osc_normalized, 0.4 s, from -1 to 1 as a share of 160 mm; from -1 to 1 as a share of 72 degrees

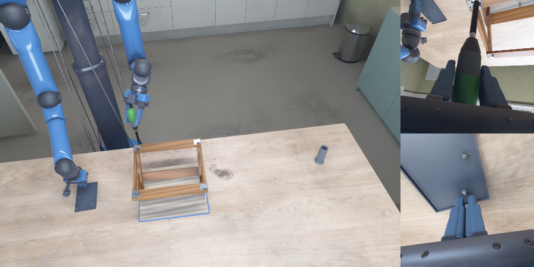R 412 -242 787, -24 11 -97, -43 -90 0, 6. L 472 54 1124, 42 -50 -76, 76 65 0, 38. Base. Camera 1428 -93 2051, -60 29 -74, 46 89 -3

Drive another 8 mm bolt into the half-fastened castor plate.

[0.003, 0.000, -0.043, 0.000, 0.000, 0.007, 0.83, 0.000, 0.000, 0.000, 0.000, 0.000, 0.000, 0.39, 0.000, 0.000, 0.000]
